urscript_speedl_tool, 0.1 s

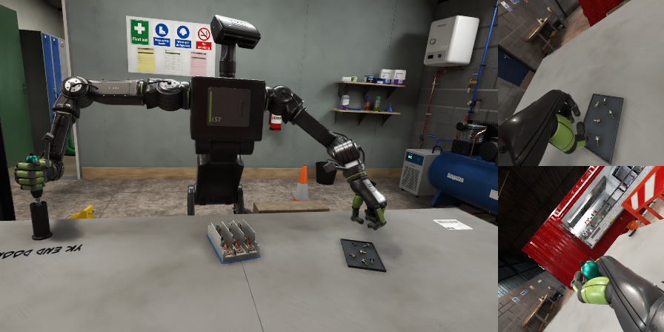R -508 237 737, 86 -11 -49, -51 -15 -85, 0, tips 35 63 103, 20 37 68, 6 36 68, -9 32 65, -21 30 63. L 352 366 778, -1 100 0, -62 -1 79, 3, tips 18 -36 103, 18 -64 104, 6 -44 72, -9 -40 64, -21 -39 58. Base. Camera 441, 2 25 97, 100 -6 0

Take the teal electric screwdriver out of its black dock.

speedl(in_tool([0.155, 0.018, 0.012, 0.00, 0.00, 0.00]), a=5) # right
rq_move(255) # right
set_thumb([0.000, 0.000, 0.000]) # right
set_index([0.000, 0.000, 0.000]) # right
set_middle([0.000, 0.000, 0.000]) # right
set_ring([0.000, 0.000, 0.000]) # right
set_little([0.000, 0.000, 0.000]) # right
speedl(in_tool([0.015, -0.044, 0.073, -0.07, -0.02, -0.38]), a=5) # left
rq_move(255) # left
set_thumb([-0.003, 0.032, 0.036]) # left
set_index([-0.008, -0.018, 0.030]) # left
set_middle([0.000, 0.001, -0.014]) # left
set_ring([0.000, 0.000, -0.017]) # left
set_little([0.000, 0.000, 0.000]) # left
set_base([0.000, 0.000, 0.00])
